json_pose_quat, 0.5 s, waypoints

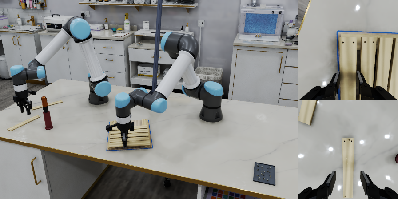R 504 -699 81, 0 0 -100, 22 98 0, 57. L 575 34 41, -15 -7 -99, -90 -41 16, 36. Camera 1807 642 905, -85 -32 -41, -34 94 -2
{"right": {"position": [0.504, -0.699, 0.081], "rotation": [0.002, 0.111, 0.994, -0.001], "gripper": 0.057}, "left": {"position": [0.575, 0.034, 0.041], "rotation": [0.068, 0.838, -0.540, -0.044], "gripper": 0.036}}

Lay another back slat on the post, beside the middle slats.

{"left": {"rotation": [0.072, 0.838, -0.540, -0.042], "gripper": 0.051}}
